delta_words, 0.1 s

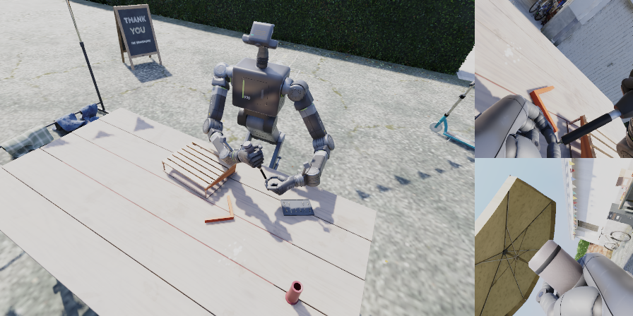R 154 636 822, 85 -52 6, -3 -16 -99, 0, tips 36 62 103, 20 35 72, 5 35 74, -9 29 69, -20 28 68. L 175 830 825, -87 12 48, 45 -22 87, 0, tips 18 -41 105, 19 -54 107, 6 -45 63, -10 -43 56, -22 -42 51. Base. Camera 948, 3 65 76, 100 -5 0

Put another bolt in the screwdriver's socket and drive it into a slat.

R up 1 tipaway 0t498511493i501510482m500505477r498513479l498511480 L left 2 up 5 tipaway 0t500496497i501506496m500500500r499501500l500500500 B500500500
